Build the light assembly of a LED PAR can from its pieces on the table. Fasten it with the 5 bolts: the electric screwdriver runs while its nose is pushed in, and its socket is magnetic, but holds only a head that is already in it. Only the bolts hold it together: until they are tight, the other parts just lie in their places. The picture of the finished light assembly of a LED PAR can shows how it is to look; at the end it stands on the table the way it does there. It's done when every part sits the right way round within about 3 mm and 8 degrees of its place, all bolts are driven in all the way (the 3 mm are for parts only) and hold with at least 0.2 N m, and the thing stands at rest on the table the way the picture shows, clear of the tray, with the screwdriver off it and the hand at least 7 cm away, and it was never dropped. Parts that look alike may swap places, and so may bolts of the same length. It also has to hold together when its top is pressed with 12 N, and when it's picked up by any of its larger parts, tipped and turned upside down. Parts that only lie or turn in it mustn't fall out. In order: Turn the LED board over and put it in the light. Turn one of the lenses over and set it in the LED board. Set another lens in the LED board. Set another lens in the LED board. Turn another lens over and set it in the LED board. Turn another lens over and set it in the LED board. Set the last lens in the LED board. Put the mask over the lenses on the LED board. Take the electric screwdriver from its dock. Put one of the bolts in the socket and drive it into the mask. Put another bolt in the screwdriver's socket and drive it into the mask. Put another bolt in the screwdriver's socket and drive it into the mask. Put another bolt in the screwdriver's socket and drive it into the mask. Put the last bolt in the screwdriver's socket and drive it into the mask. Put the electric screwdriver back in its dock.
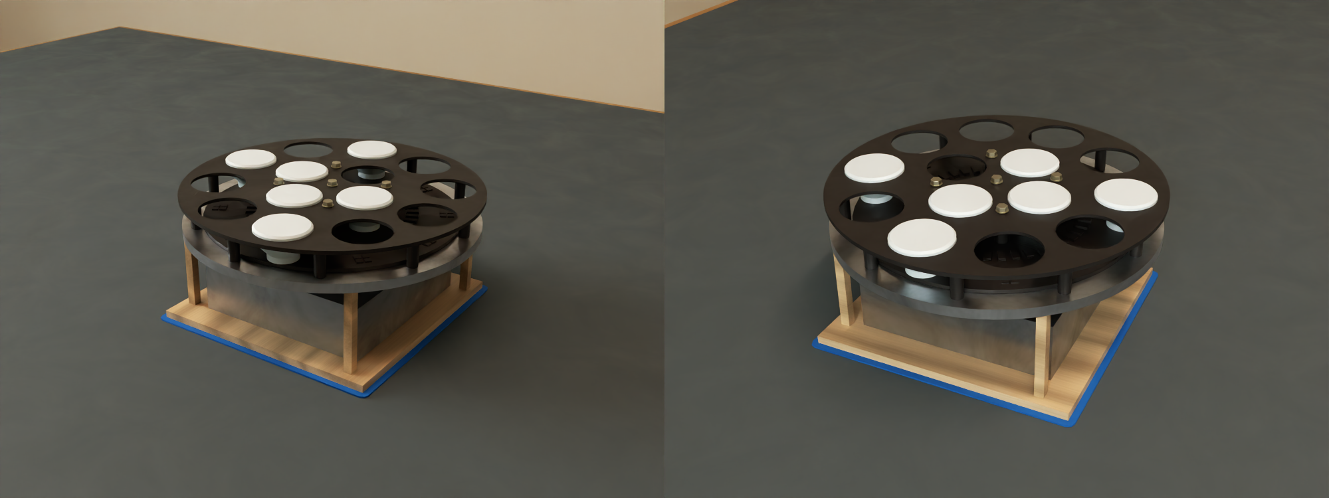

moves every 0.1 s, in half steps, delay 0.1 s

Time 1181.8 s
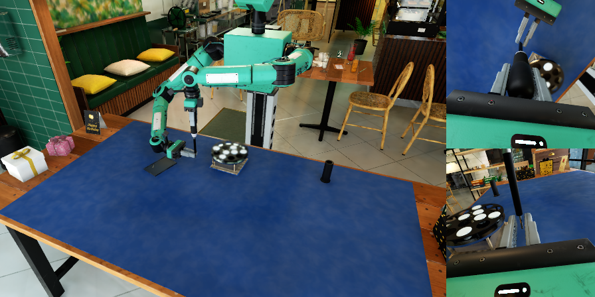C533 R465700539592503462462500408013e410667648 L465656539499600501515499599035e559595534

hold
hold
R504498501
hold
hold
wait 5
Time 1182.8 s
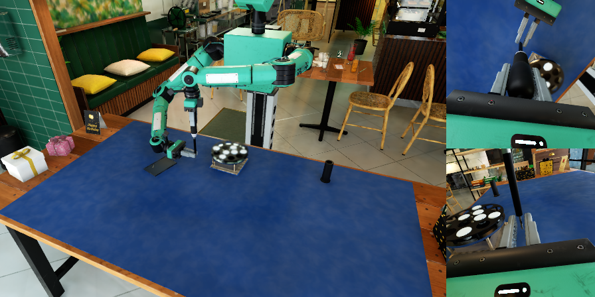C533 R465700539592503462462500408013e410667648 L465656539499600501515499599035e559595534

hold
hold
hold
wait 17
L504496501
L508494499
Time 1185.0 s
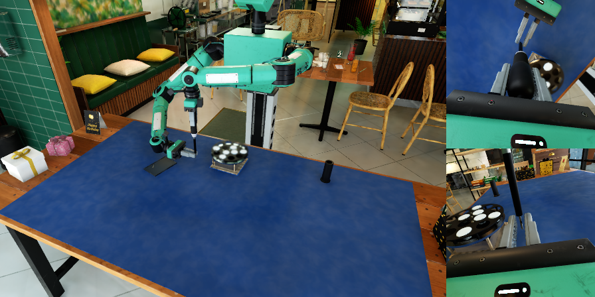C533 R465700539592503462462500408013e410667648 L465656539499600501515499599035e559595534

L520494498
L537494504
L555494511
L569496519
L578498527
